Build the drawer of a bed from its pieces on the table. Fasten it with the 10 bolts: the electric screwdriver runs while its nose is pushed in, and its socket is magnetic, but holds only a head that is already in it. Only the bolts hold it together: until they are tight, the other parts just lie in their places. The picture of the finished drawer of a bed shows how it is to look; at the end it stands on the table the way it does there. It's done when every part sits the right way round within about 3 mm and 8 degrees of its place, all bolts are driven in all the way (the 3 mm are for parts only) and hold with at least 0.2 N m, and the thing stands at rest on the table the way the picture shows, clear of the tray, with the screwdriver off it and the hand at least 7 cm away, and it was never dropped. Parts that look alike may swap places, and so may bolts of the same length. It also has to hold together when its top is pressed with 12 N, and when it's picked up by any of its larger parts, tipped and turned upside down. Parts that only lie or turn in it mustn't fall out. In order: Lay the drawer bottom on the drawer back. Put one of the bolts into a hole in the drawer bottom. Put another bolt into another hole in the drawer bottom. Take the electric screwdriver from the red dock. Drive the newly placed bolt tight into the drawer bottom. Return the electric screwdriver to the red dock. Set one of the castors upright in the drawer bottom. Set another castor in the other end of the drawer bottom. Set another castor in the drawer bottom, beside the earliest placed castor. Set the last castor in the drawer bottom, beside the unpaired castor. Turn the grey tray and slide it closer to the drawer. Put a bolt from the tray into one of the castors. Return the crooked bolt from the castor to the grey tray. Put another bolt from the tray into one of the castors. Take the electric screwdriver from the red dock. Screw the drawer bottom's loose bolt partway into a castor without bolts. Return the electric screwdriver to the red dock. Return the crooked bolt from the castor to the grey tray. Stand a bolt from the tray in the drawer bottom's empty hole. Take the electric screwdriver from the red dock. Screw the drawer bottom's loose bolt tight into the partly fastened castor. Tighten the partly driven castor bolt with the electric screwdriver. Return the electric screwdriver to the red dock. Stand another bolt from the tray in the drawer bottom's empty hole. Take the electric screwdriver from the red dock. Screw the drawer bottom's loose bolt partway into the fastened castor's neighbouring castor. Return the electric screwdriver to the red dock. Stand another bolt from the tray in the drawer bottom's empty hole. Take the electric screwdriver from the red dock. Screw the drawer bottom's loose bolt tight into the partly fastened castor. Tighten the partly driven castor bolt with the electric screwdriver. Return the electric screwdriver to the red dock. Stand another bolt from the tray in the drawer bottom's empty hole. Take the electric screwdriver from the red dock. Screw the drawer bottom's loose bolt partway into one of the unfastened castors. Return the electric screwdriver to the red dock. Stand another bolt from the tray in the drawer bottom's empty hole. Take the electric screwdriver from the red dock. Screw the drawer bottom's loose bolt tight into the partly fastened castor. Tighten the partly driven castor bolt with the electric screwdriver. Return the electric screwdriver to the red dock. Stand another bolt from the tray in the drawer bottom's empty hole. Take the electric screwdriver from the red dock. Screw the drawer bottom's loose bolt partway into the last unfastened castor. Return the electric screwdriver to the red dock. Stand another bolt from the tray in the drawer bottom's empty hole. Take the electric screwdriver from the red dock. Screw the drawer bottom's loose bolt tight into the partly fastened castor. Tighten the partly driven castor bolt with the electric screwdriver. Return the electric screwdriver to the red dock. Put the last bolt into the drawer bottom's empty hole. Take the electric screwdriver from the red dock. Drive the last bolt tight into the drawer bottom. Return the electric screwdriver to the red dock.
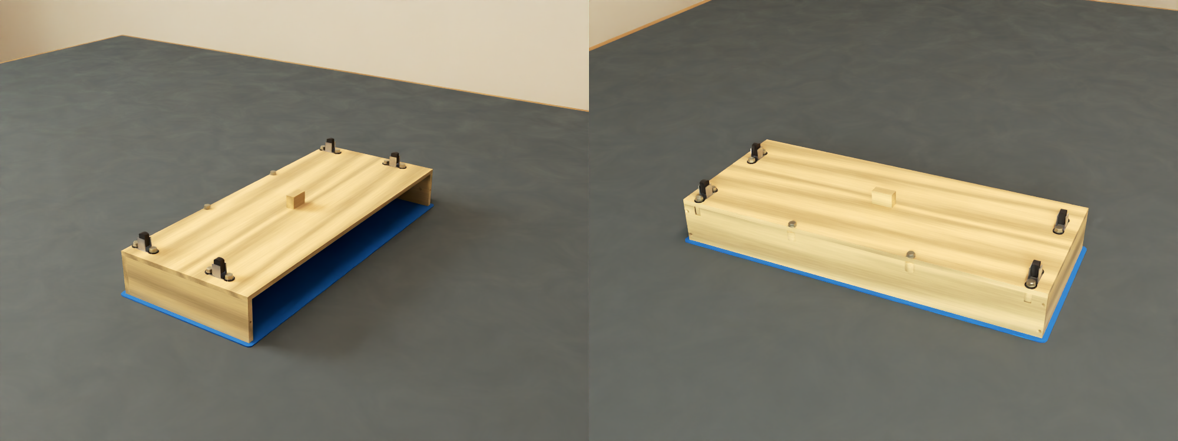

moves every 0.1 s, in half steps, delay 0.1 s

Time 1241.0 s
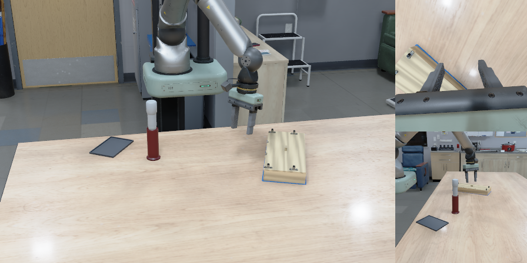C523 R528662635490599492439501580060e483544685

R413460517505530496500
R412462516505530496500
R411464514503530497500
R411462514502530496500
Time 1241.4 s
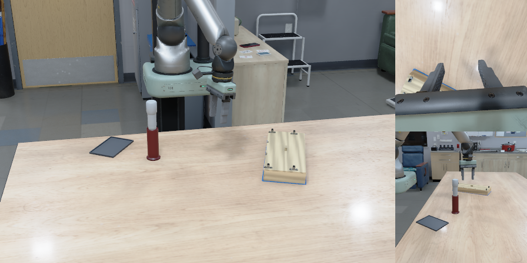C523 R508654638492600496460500591060e472534694

R412462516503530495500e449468545
R409462513503530495500
R409460513502530496500
R411460514502530496500
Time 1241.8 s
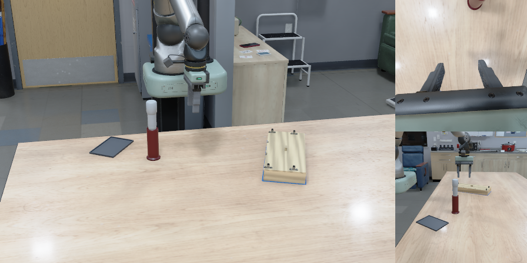C523 R488645641496600499482500598060e462527704

R411462514502530496500
R412464513502530496500e469480544
R416468512499526496500
R426478511500518497500
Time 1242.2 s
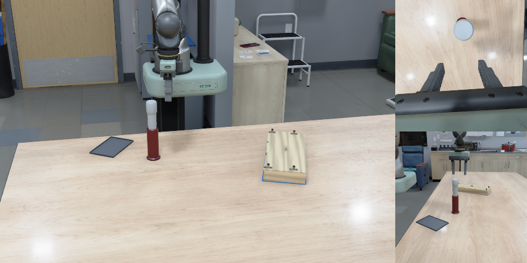C523 R469637644499600500504500600060e456523714

R441488510502510499500
R461502506500504500500
R477510503
R490508500
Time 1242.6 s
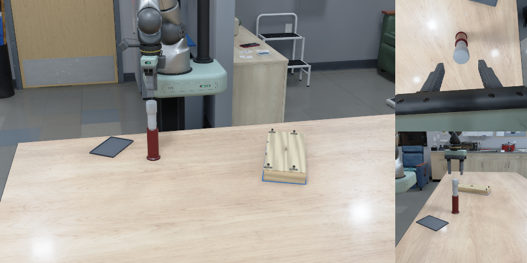C523 R459637645500600500508500600060e453522717

hold
hold
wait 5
R500504500500500500496
R498522501
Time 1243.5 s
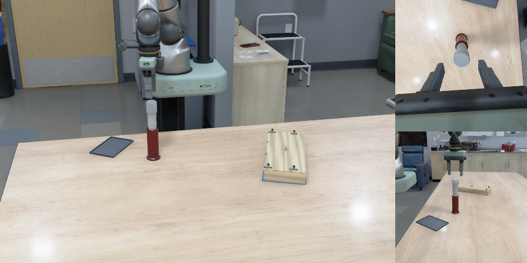C523 R459637645500600500508500600060e453522716

R498542501
R500560500500500500506
R501570502
R501570502e484528459
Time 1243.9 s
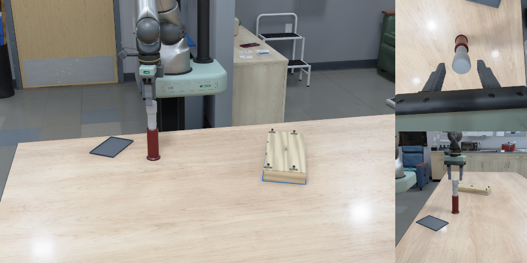C523 R459648645500600500509500600056e451527709

R500560500
R497546500
R500532500
R500516500
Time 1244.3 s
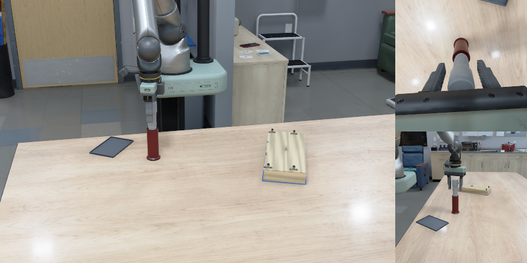C523 R459660646500600500509500600056e449531702

hold
hold
R500500500500500500460
R500500500500500500460
